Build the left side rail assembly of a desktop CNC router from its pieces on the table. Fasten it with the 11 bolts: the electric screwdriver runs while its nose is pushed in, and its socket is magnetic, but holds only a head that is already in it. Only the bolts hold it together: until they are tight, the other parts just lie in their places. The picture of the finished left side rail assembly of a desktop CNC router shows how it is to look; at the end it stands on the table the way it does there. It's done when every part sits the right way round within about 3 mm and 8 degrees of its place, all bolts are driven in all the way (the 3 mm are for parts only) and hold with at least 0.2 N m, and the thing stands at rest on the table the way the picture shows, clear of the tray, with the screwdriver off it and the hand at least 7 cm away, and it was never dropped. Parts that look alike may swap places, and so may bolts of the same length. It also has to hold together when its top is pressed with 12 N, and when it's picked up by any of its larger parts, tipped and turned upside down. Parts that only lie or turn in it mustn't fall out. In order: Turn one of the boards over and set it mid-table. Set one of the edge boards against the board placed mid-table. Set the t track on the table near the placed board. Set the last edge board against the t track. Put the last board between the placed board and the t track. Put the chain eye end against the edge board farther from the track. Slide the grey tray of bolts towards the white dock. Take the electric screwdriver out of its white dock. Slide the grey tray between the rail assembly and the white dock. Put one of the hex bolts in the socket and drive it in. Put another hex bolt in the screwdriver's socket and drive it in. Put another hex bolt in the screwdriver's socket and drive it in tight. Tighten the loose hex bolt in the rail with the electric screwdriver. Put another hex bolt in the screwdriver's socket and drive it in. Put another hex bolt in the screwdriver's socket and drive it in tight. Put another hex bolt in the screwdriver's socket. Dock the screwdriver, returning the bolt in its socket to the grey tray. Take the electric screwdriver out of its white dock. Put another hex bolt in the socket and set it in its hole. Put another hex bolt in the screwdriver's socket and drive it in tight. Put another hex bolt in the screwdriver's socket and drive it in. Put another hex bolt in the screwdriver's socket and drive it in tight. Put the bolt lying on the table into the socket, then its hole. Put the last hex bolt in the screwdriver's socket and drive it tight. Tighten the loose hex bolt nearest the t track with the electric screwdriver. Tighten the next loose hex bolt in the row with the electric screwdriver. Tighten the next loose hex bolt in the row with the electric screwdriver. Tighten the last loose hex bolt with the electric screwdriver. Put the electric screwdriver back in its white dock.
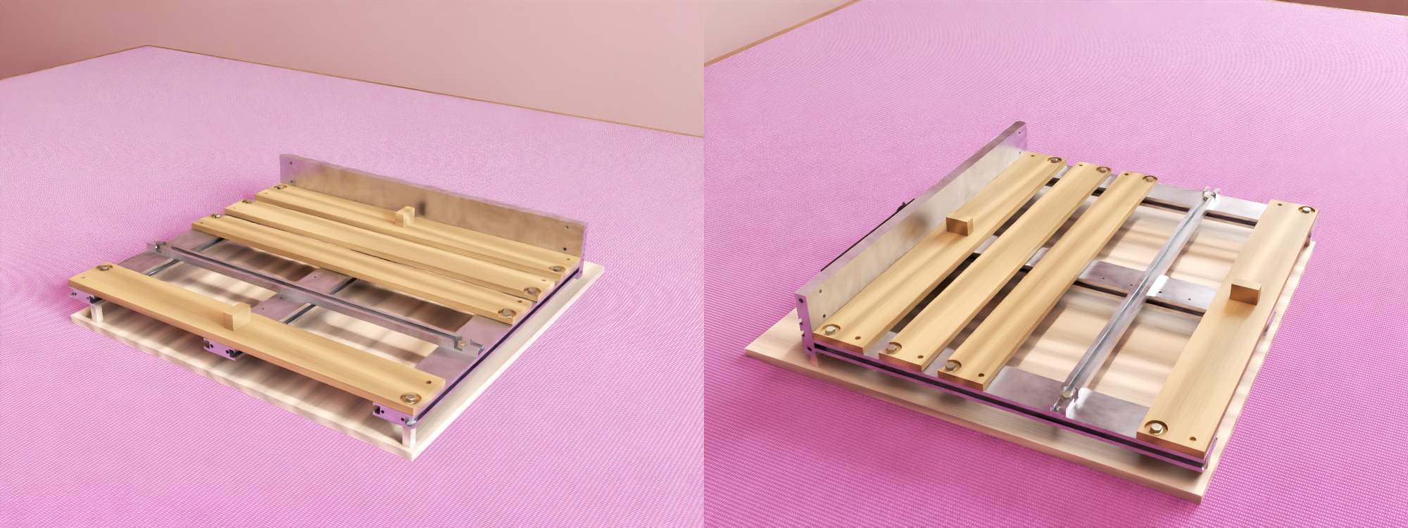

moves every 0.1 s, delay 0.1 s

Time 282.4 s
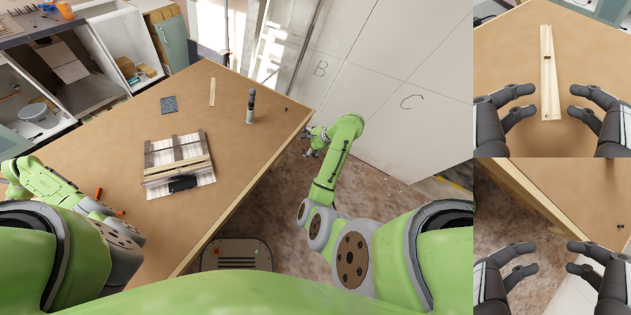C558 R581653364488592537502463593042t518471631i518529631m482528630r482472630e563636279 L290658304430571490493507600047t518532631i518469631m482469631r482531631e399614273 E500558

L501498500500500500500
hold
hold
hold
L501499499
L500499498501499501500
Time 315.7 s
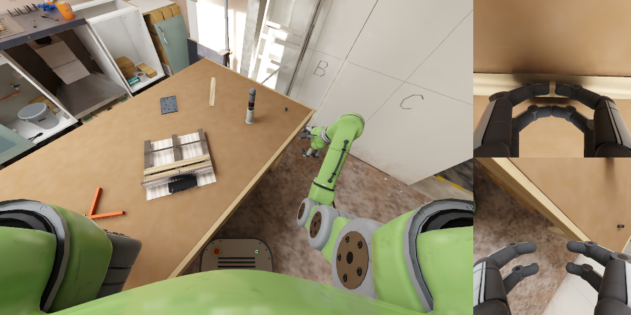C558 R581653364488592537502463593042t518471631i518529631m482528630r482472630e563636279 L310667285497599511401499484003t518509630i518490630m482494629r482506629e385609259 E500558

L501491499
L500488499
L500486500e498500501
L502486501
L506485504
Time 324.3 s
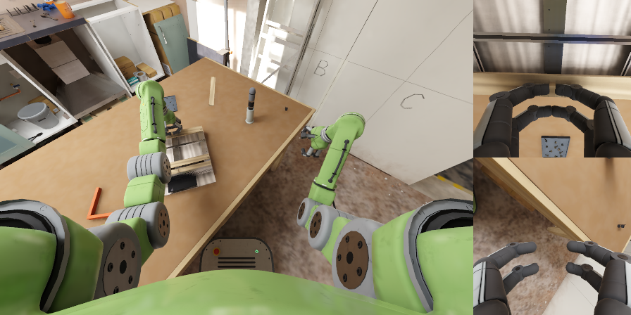C558 R580652364488592537503463593042t518471631i518529631m482528630r482472630e563635279 L418654390496599510404499473003t518509630i518491630m482494629r482506629e436604306 E500558

L500504499
L499506499501500499500
L499505499
L499503498
L500502498
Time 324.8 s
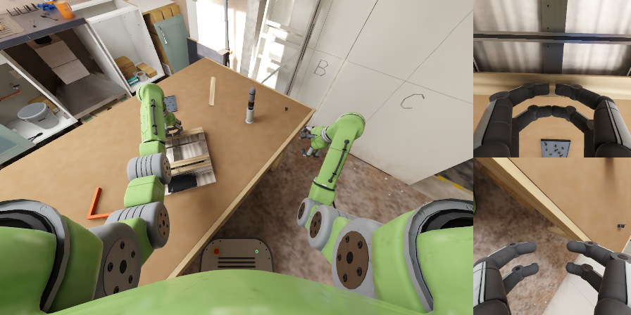C558 R580652364488592537503463593042t518471631i518529631m482528630r482472630e563635279 L418657390497599511404500473003t518509630i518491630m482494629r482506629e436606305 E500558

L500502499
L501502499
L501501499
hold
L500501499t500493496i500511494m500509495r500491495
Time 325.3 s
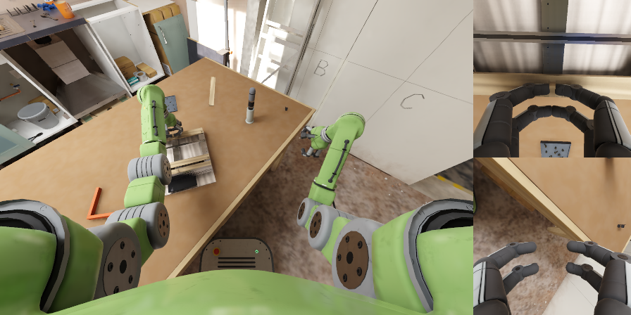C558 R580652364488592537503463593042t518471631i518529631m482528630r482472630e563636279 L418658390497599511404500473002t518509630i518491630m482494629r482506629e436606305 E500558

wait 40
L500499499
L501497499
L500497500
L500497500
L500499500
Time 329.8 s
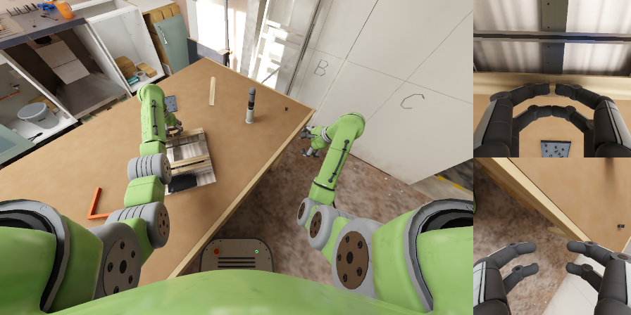C558 R581652364488592537503463593042t518471631i518529631m482528630r482471630e563635279 L418658390497599511404500473002t518509630i518491631m482494630r482506630e436606305 E500558

L501501499
hold
L500501499
L500501499
hold
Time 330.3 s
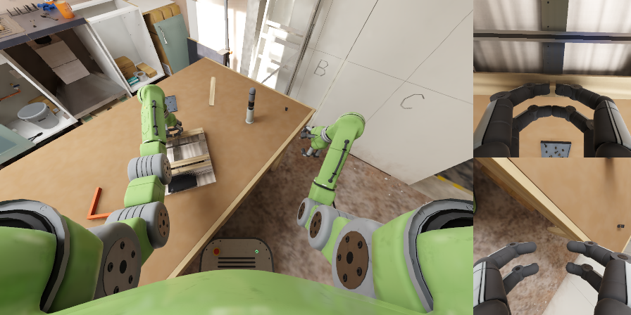C558 R581652364488592537503463593042t518471631i518529631m482528630r482472630e563636279 L418658390497599511404500473002t518509630i518491631m482495629r482505629e436606305 E500558

L500501499i500511494
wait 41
Lt500495497i500508496m500506497r500494497
Lt500498499i500502499m500502499r500498499
Lt500501500i500499500m500499500r500501500
Lt500502500i500498500
Lt500503500i500497500m500498500r500502500
Lt500504501m500497500r500503500
L500500498t500508501i500492501m500492500r500508500
Lt500509501i500490501m500491501r500510501
